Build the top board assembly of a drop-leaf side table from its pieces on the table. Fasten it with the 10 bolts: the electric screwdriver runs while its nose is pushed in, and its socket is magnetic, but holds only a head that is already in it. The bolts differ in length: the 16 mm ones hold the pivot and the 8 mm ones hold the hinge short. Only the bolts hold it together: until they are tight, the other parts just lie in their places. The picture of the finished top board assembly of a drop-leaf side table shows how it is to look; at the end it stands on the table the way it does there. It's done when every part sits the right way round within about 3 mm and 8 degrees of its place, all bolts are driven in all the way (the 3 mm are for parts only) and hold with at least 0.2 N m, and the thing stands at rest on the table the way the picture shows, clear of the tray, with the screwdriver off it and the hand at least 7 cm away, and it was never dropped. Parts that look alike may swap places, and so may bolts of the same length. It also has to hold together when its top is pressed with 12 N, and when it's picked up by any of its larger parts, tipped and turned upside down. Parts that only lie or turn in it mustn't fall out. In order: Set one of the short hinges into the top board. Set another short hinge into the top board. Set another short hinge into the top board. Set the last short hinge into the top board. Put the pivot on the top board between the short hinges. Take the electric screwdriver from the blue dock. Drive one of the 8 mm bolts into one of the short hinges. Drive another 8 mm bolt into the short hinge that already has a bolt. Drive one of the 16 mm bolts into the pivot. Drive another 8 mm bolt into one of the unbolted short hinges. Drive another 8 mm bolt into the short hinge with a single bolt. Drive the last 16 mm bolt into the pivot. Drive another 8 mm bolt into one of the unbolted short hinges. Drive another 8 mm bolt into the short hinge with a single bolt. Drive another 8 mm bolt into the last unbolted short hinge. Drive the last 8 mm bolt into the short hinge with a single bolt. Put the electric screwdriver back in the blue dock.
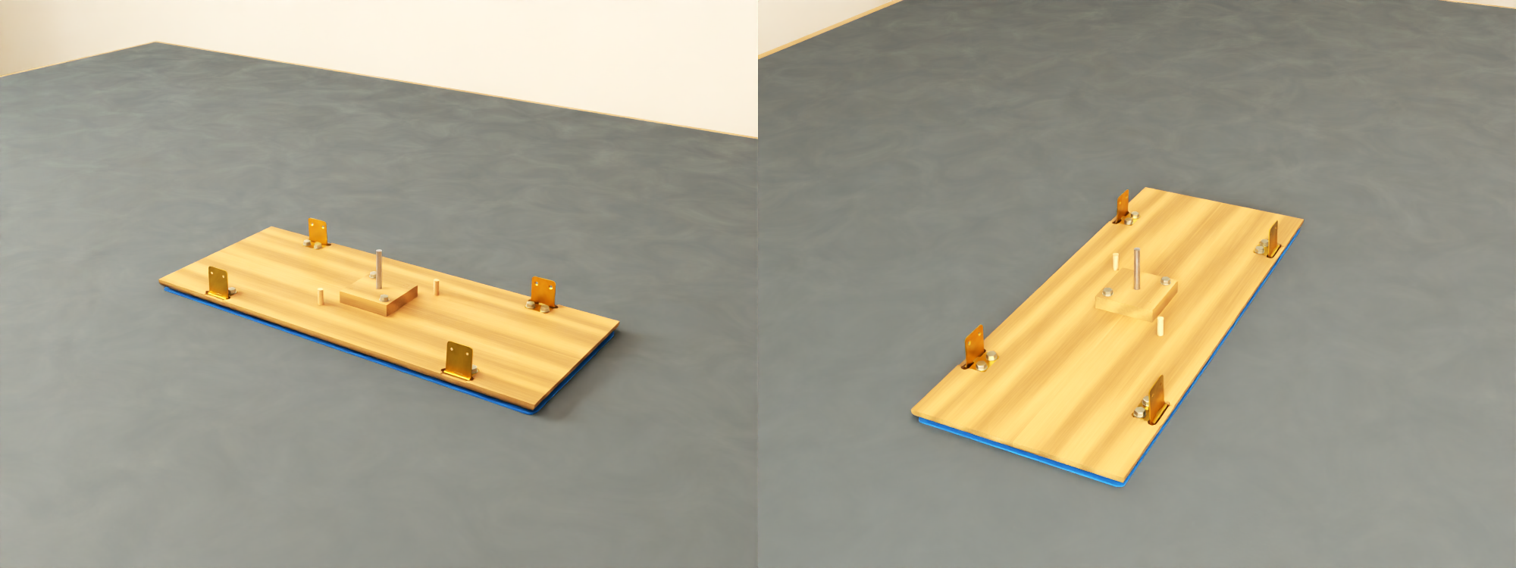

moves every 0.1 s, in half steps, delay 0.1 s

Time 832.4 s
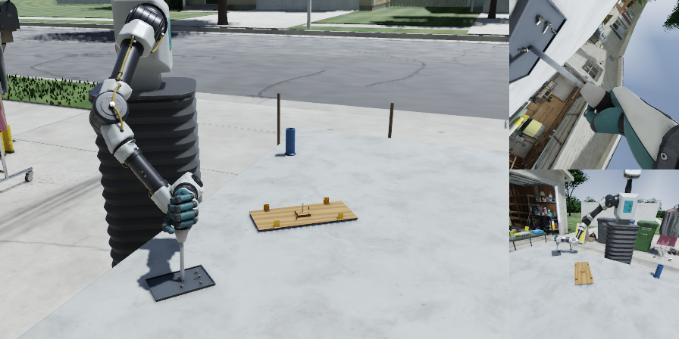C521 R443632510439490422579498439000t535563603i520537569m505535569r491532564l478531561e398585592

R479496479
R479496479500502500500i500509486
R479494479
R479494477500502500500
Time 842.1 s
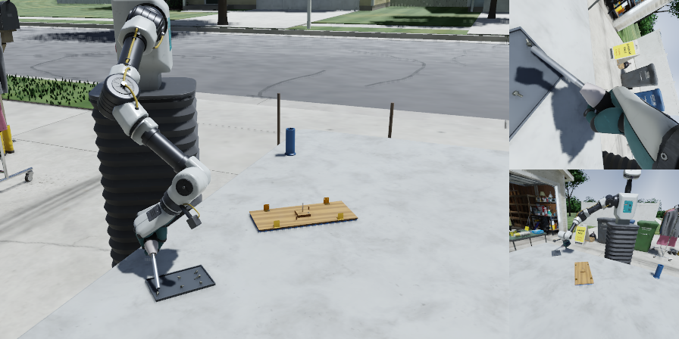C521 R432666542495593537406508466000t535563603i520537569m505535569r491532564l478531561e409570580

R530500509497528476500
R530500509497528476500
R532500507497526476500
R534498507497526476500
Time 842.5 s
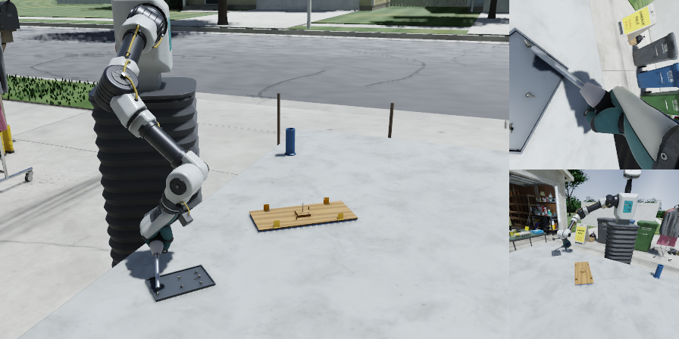C521 R439668543518592534404524485000t535563603i520537569m506535569r491532564l478531561e410564577

R534496505497526476500
R534494503497528476500
R532494501497528478500
R532492497497526478500
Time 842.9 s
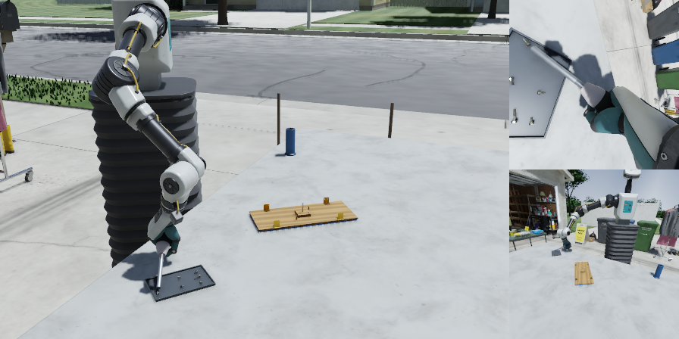C521 R447668543540588527409540503000t535563603i520537569m506535569r491532564l478531561e410559575

R530492497497526478500
R526490497497522480500
R520490499497518484500
R512490500498510492500
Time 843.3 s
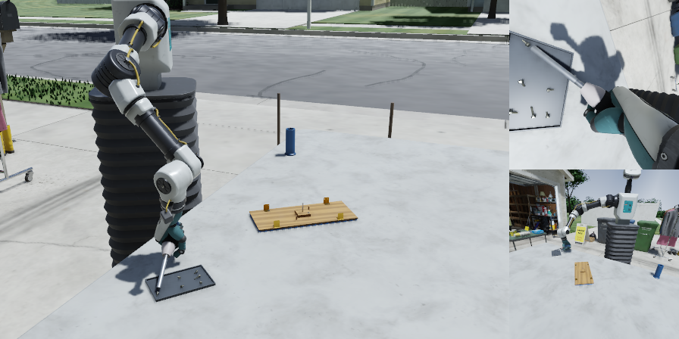C521 R453668541556581517417553517000t535563603i520537569m506535569r491532564l478531561e412554574

R506492502
hold
R498494504498500502500r498512491
R498494504
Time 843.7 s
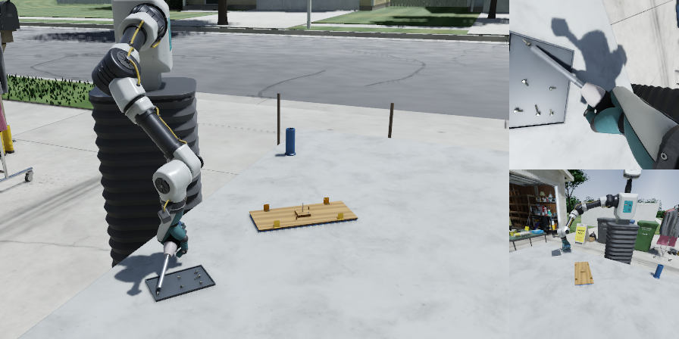C521 R454667541557581516418554518000t535563603i520537569m506535569r491532564l478531561e412554574

hold
hold
hold
hold
Rm499511493
Ri500509486
hold
hold
hold
hold
hold
hold
Ri501509486
hold
Rm500510492
hold
hold
hold
hold
hold
hold
hold
Rm500511493
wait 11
Ri501509487
hold
hold
Rm499510492
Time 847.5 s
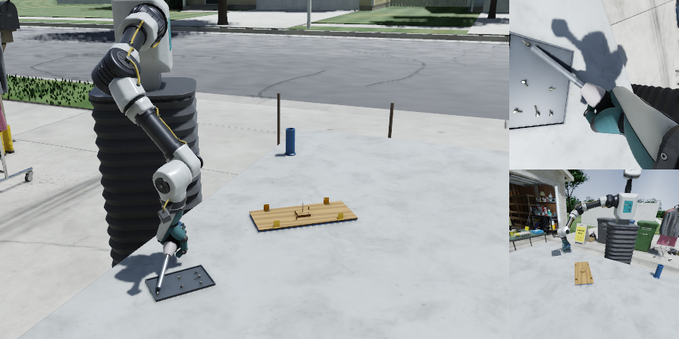C521 R454668541557581516418554518000t535563603i520537569m505535569r491532564l478531561e412554574

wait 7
R502496500
R504502498496502500500i500509487l502509488
R504504498
R500504496
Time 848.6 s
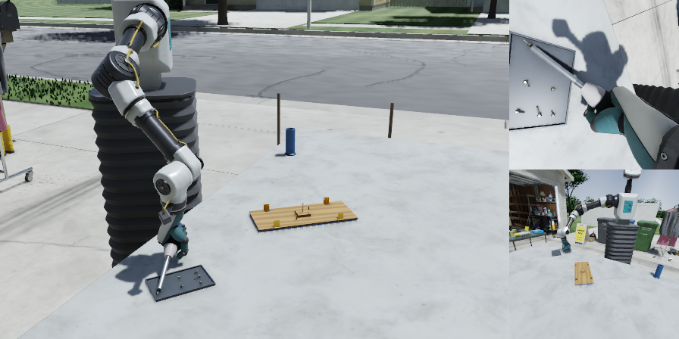C521 R455669540557581515418555518000t535563603i520537569m505535569r491532564l478531561e411557575

R500500498r499512491
R500498500l501508487
R498496500500500502500
R496496498
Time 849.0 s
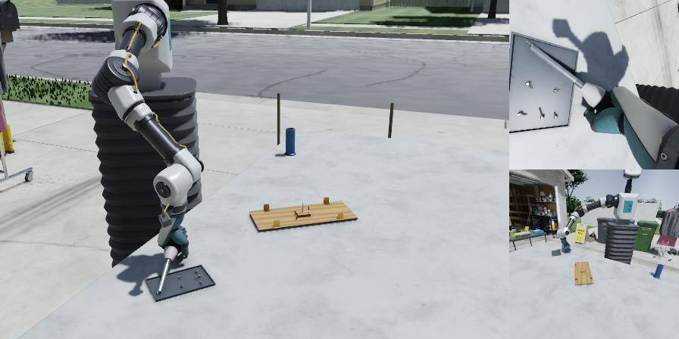C521 R454670539557581515418554518000t535563603i520537569m505535569r491532564l478531561e410560576

R496494496500498500500
R492494496500496500500
R478494497500484500500
R462492501500474502500
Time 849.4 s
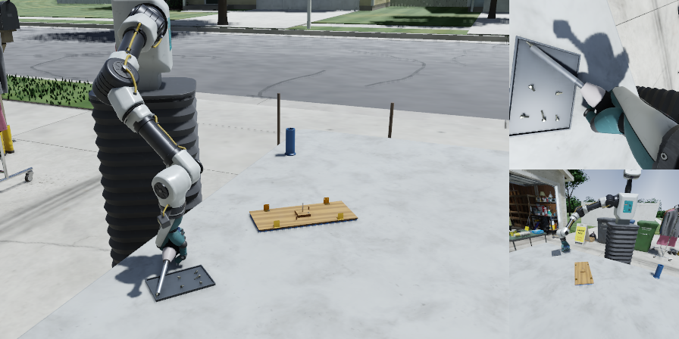C521 R452670538556581517417554514000t535563603i520537569m505535569r491532564l478531561e410560576

R454492502502468502500
R456494502502468500500m500511493l501508487
R472494499500478500500
R490494498
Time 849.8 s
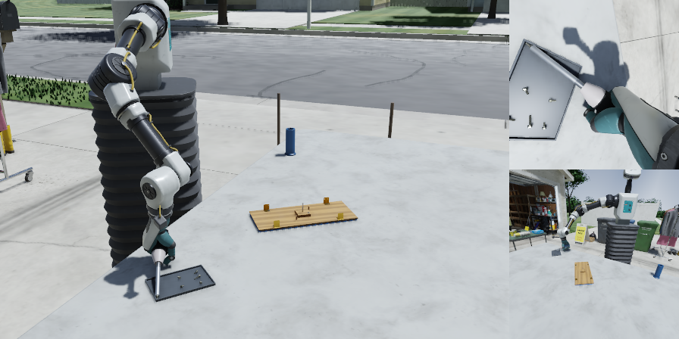C521 R444670538551581528416555496000t535563603i520537569m506535569r491532564l478531561e408557575

R500494498
R502494500
R502494500m500510492
Ri501509486r498512491
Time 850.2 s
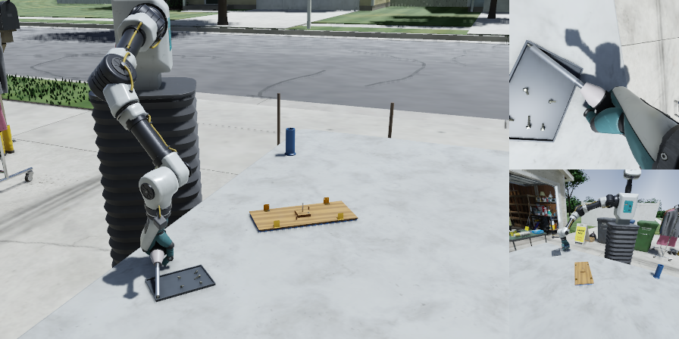C521 R444670537551581528416554496000t535563603i520537569m506535569r491532564l478531561e408559576

R500494502
R498492504
R500488506
R500486510
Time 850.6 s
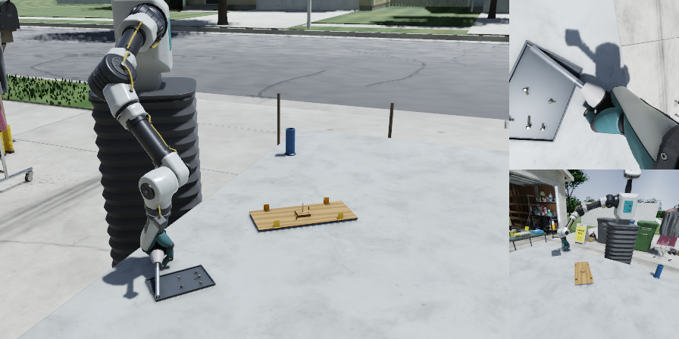C521 R444670538551581529416554496000t535563603i520537568m506535569r491532564l478531561e408557575

R501482514l500508486
R501480520i501509487
R503480522
R501482524
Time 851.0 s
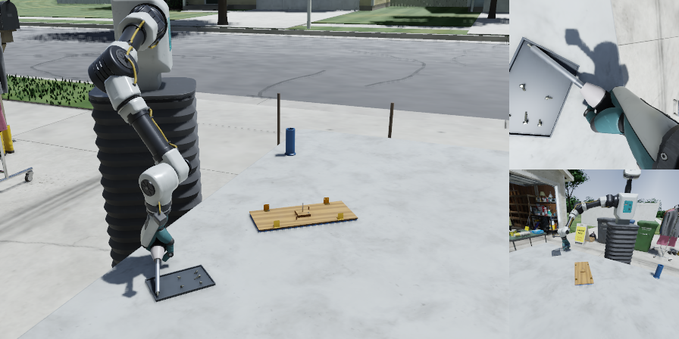C521 R444668540551581529416554496000t535563603i520537569m506535569r491532564l477531561e411550573

R501486518
Rl501508487
hold
Rr499512490
hold
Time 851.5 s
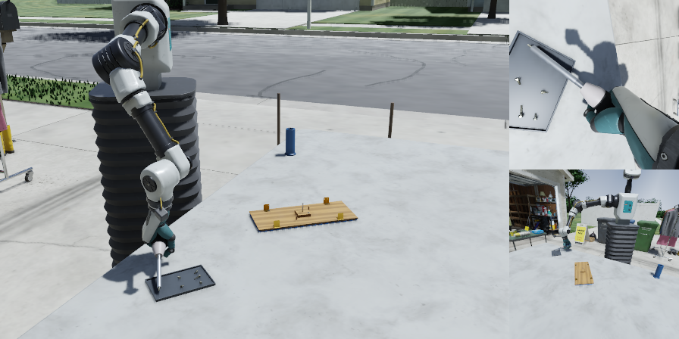C521 R444667542551581529416554497000t535563603i520537568m506535569r491532564l478531561e414547572

Rm499510492
hold
Rr498512491l502508486
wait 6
Rm500511493
hold
Ri500509487
hold
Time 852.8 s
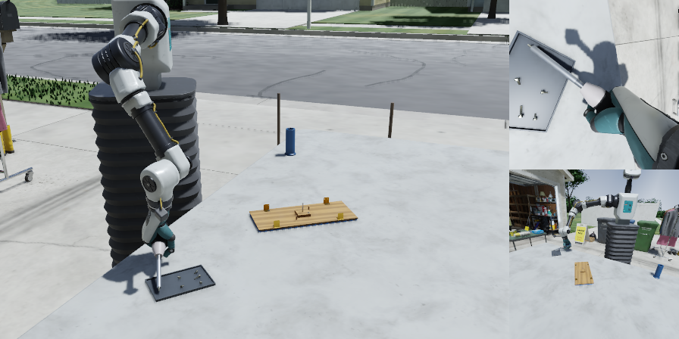C521 R444667542551581529416554497000t535563603i520537568m505535569r491532564l478531560e414547572

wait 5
Rm499511493
hold
Rl501508487
hold
Ri501509487
hold
hold
hold
hold
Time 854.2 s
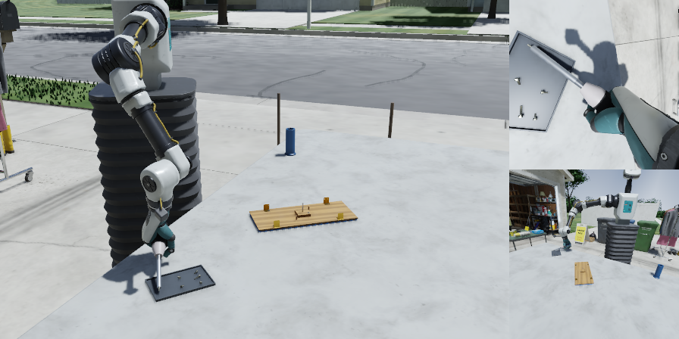C521 R444667542551581529416554497000t535563603i520537568m505535569r491532564l478531560e414547572

hold
Rl502508487
hold
hold
hold
hold
hold
Rm500510492
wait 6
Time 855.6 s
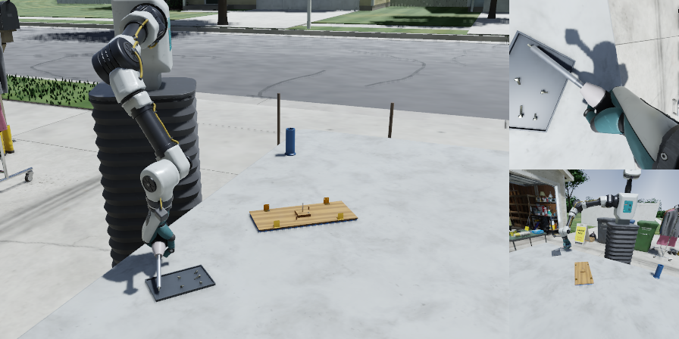C521 R444667542551581529416554497000t535563603i520537568m506534569r491532564l478531560e414547572

Rl501508487
R502492500498496500500r499512492
R506490496496488500500
R514488493492480500500
R522486487488474498500
R527484485486468498500i500509487r498512491
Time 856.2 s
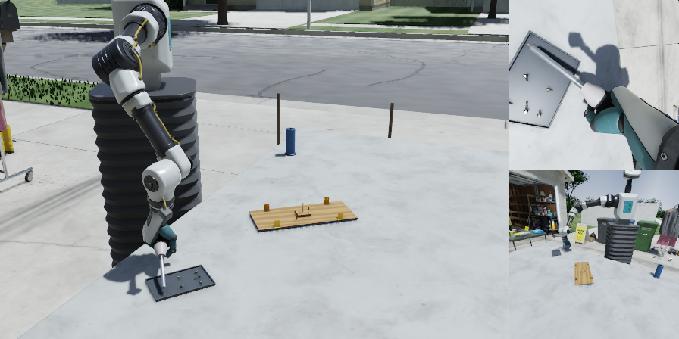C521 R446667541549581531418555486000t535563603i520537568m506534569r491532564l478531560e414548573

R529482485486464498500
R531482485486464498500m499511493
R533480485486464498500
R533480485486466498500
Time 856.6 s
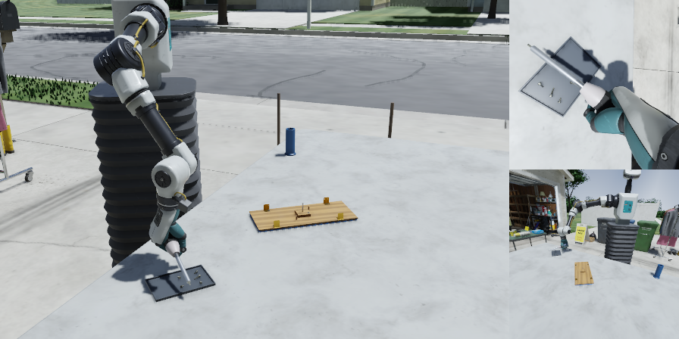C521 R452665537542583536426554461000t535563603i520537568m505535569r491532564l478531560e415548573

R537476485484466497500
R536476487484464497500
R536476487484464497500
R538476489484466497500
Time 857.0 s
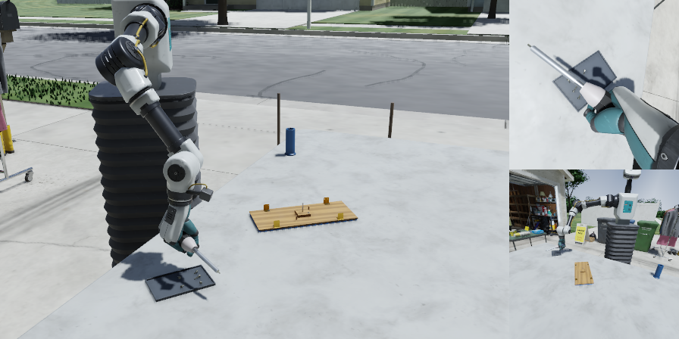C521 R460662533534586537440551438000t535563603i520537568m505535569r491532564l478531560e416547572

R538474489484466499500
R540472489484466499500i501509487
R540472489484466497500
R540472491484466497500
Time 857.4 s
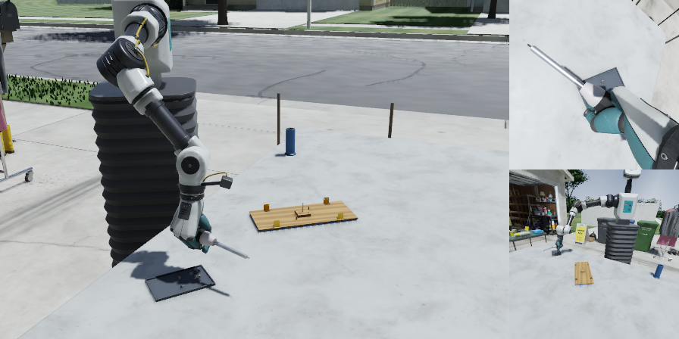C521 R468658530526590536458544420000t535563603i520537568m505535569r491532564l478531560e416548573

R540472491484466499500
R540470493482466499500m500510492
R542468494482466497500
R542468496482466497500
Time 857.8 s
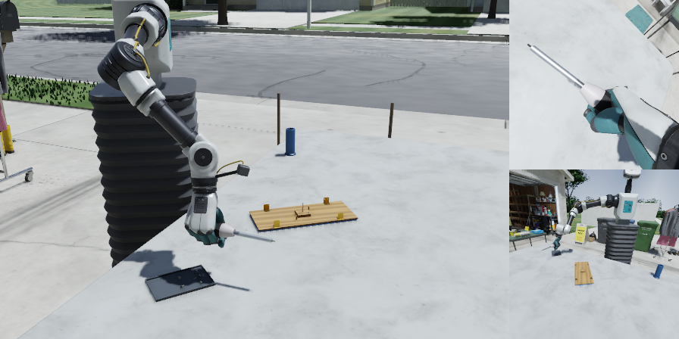C521 R477654527518593531481534408000t535563603i520537568m505535569r491532564l478531560e417550573

R540468499482466499500
R538470503482466499500
R536470507484466499500
R530478513484466499500
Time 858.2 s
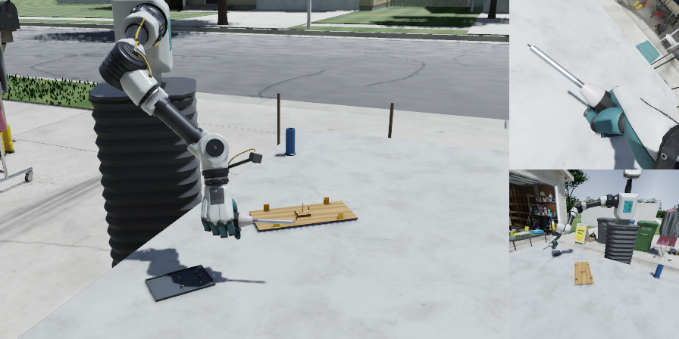C521 R485649526511597523505523403000t535563603i520537568m506534569r491532564l478531560e417550573

R527482519484464499500m500511493
R525486523484466501500
R527484523484466499500
R527484525484466499500
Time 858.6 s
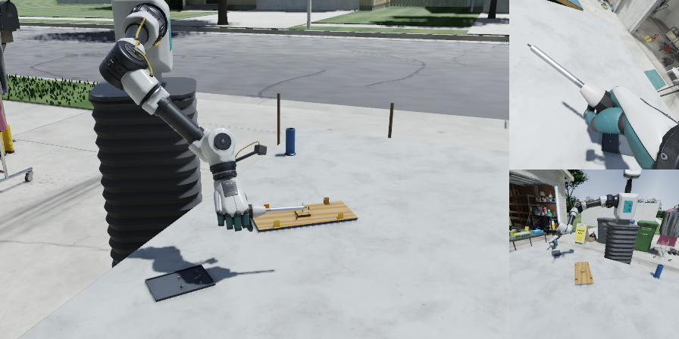C521 R491647529505599514529512405000t535563603i520537568m506535569r491532564l478531560e416551573

R525482527484466499500
R527482529484466499500
R527482527482466499500
R529482527482466499500
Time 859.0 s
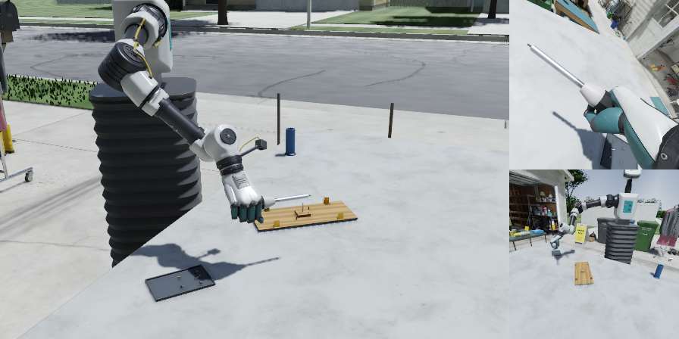C521 R497644534503600503552501415000t535563603i520537568m506535569r491532564l478531560e415552573

R529480529482466499500
R529478531482468497500
R527478533480468497500
R527478533480468497500
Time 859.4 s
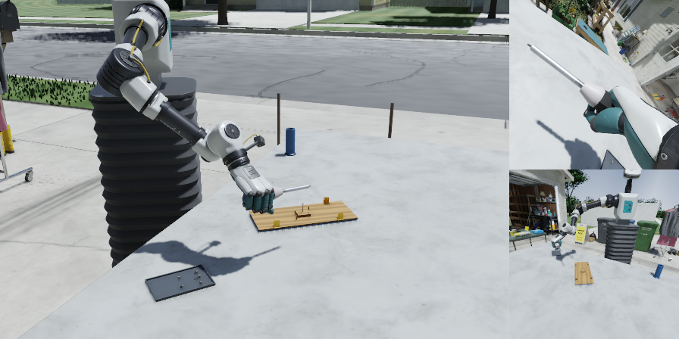C521 R504641539504599491571490430000t535563603i520537568m506535569r491532564l478531560e414555574

R527476533480468497500m499510492l502508487
R529474537480468497500
R529474539478470497500
R529474539478470497500
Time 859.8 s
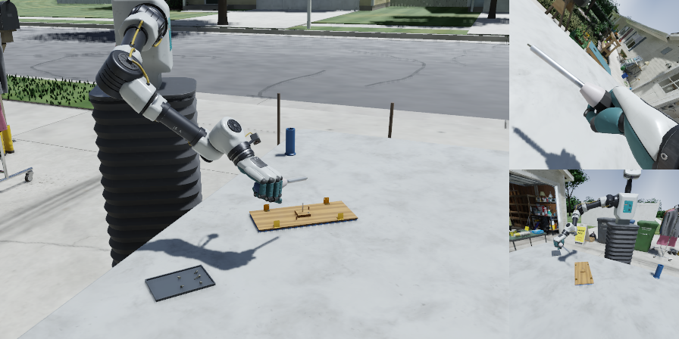C521 R510637545509597477585480451000t535563603i520537568m505535569r491532564l478531560e413557575

R527474539478470495500
R527472541478470495500
R525470541476470495500
R524468543476472495500
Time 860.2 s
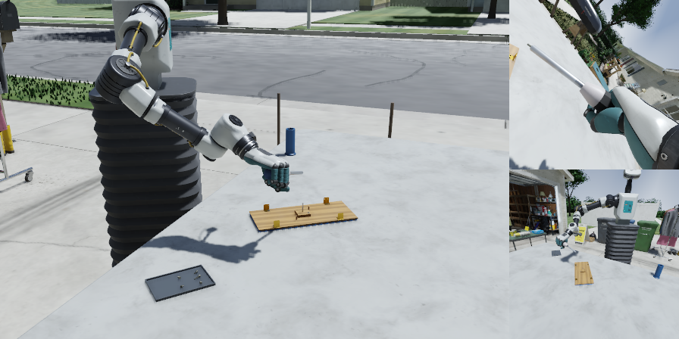C521 R516632553518591464593472475000t535563603i520537568m505535569r491532564l478531560e412559576

R522470545476472495500
R524470547476472495500
R524472547474472495500i500509488
R516478543474474495500l501508487
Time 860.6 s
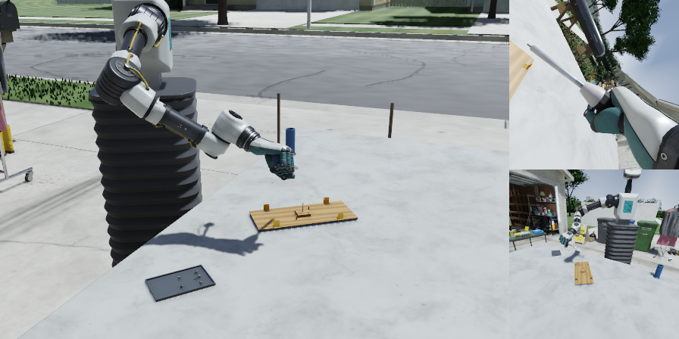C521 R521626561529583452594466500000t535563603i520537568m505535569r491532564l478531560e411563577

R507486538472476497500
R499494534472478499500
R497496534470478499500m500511493
R495498536470478499500
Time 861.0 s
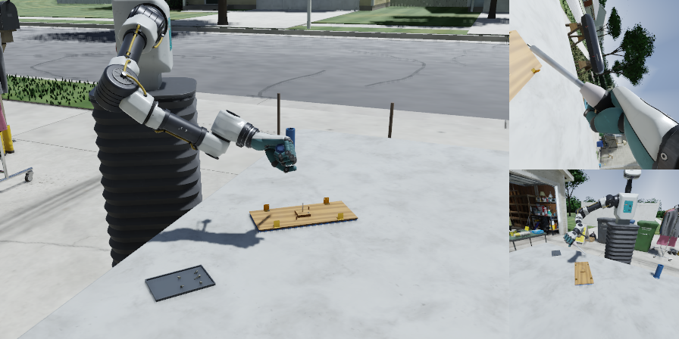C521 R523624568540571442592467523000t535563603i520537568m505535569r491532564l478531560e408567579

R495498538470478499500
R495498538470478499500
R493498538470480499500
R493500538470480499500
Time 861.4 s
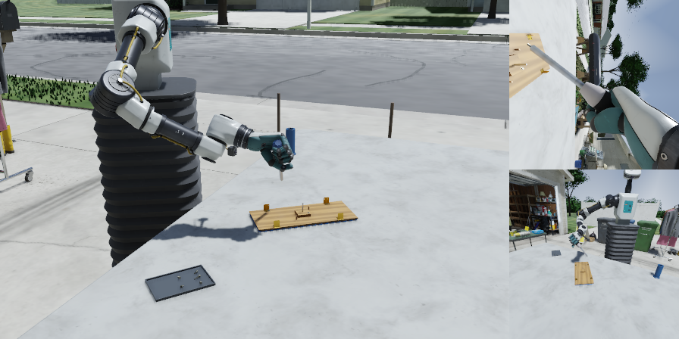C521 R522624575550556434586474544000t535563603i520537569m506535569r491532564l478531560e405571581

R493500540468480499500i501509487
R495498540468480499500
R493500542468482499500
R493500542470482499500
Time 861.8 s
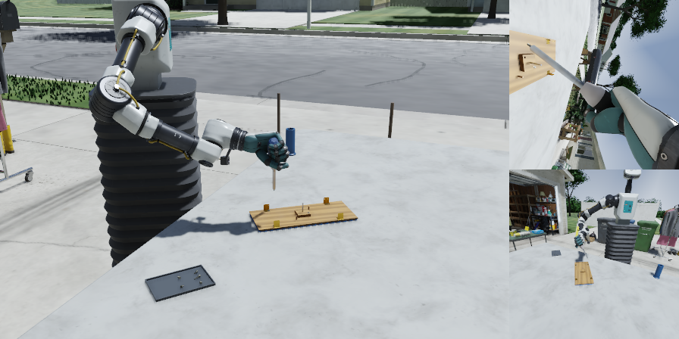C521 R520624582561538430578486561000t535563603i520537568m506535569r491532564l478531560e402575584

R490500544468482499500
R490500544468482499500
R488502544468482499500m499510492
R491508540470484499500
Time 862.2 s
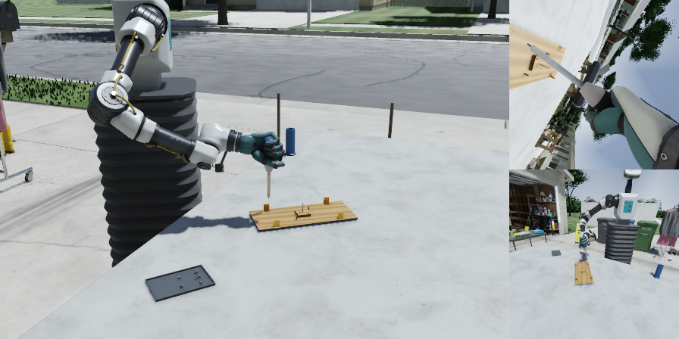C521 R518624591570520431570501571000t535563603i520537568m506535569r491532564l478531560e399579587

R493518534476488499500
R497524522486492499500
R500528510
R502520502l501508488
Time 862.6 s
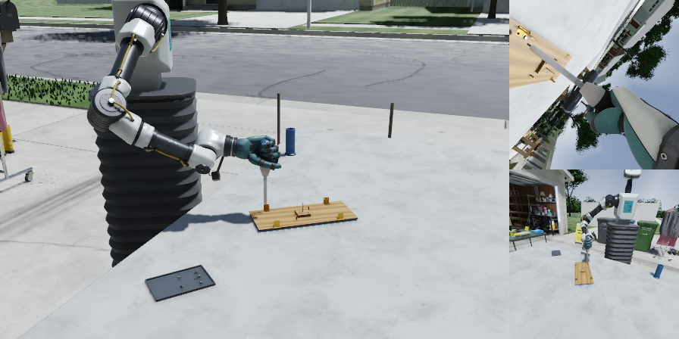C521 R517628597575508435564511576000t535563603i520537568m505535569r491532564l478531560e398585592

R502506502
R502498502
hold
hold
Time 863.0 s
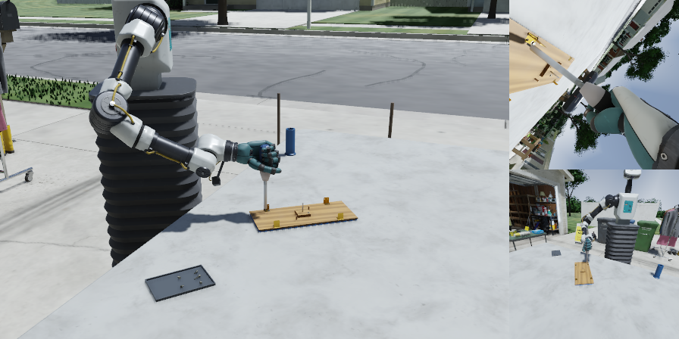C521 R517630596575509435564511576000t535563603i520537568m505535569r491532564l478531561e398585592

hold
Rr499512490
hold
hold
hold
hold
Rr498512491l501508487
hold
Rm500511493
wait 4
R500498504502500500500
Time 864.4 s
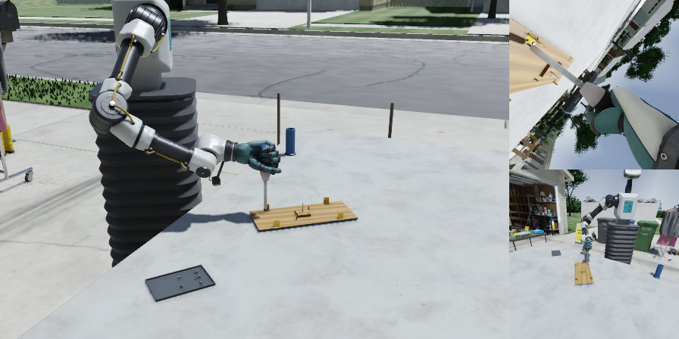C521 R517630596575509435564511576000t535563603i520537568m506535569r491532564l478531561e398585592

R502498504504500500500
R502500504
R502500504
R500500502
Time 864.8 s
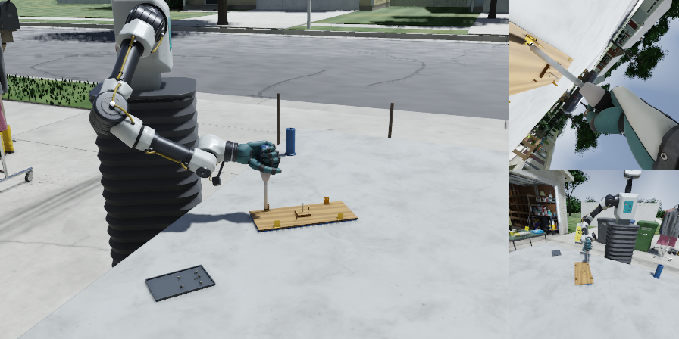C521 R517631597575510435564510576000t535563603i520537568m506535569r491532564l478531561e398586593

R500498502
R500498502
hold
R502500502
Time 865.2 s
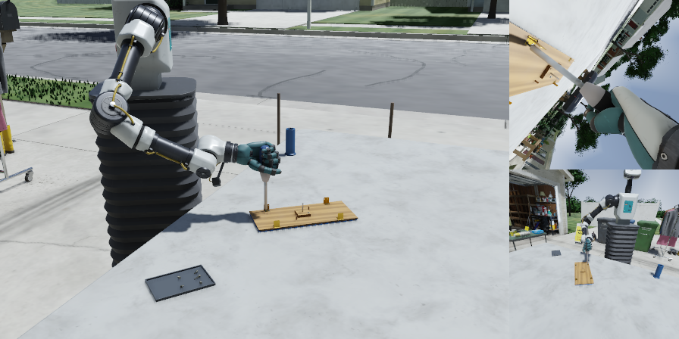C521 R517631597575509435564510576000t535563603i520537568m506535569r491532564l478531561e398586593

hold
Rm499510492
R502498498
R502500496
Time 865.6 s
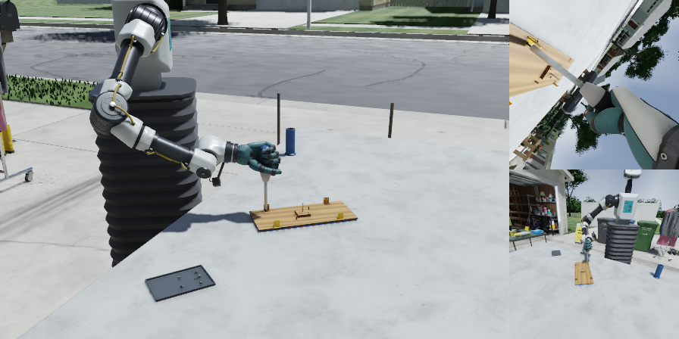C521 R517631597575510435564510576000t535563603i520537568m505535569r491532564l478531561e398586592

hold
R500498504
R502498510
R502498512
